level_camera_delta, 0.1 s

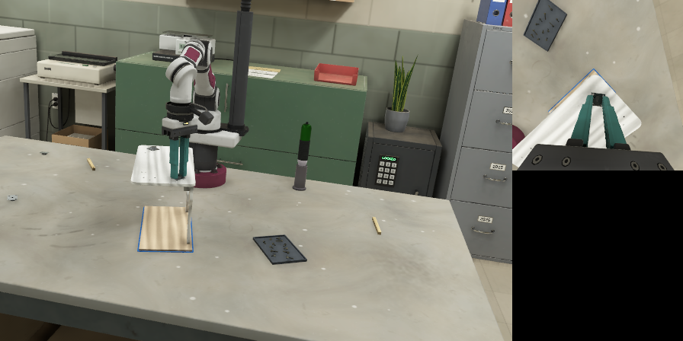R -150 461 1304, 2 100 -2, -65 0 -76, 17. Camera 669, 3 32 95, 100 -9 0

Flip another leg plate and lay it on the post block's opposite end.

R500503500500500500492
